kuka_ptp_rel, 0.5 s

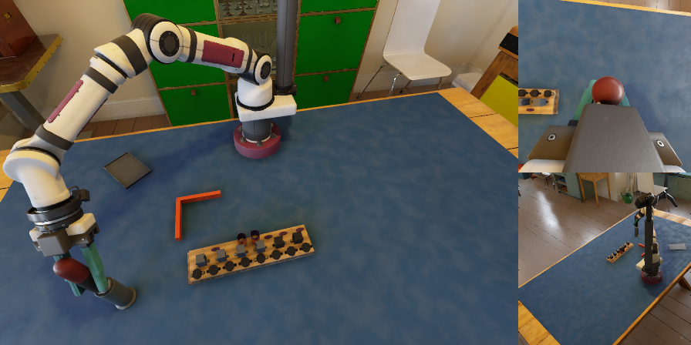R joints 49 54 62 17 56 -82, 471 -397 143, 52 0 -85, 0 -100 0, 30. Camera 654 -95 614, -63 9 -77, 18 98 -3

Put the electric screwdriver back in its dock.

PTP_REL {A1 -0.03, A2 0.40, A3 -0.51, A4 -0.29, A5 0.26, A6 0.17}
GRIP(56.4)
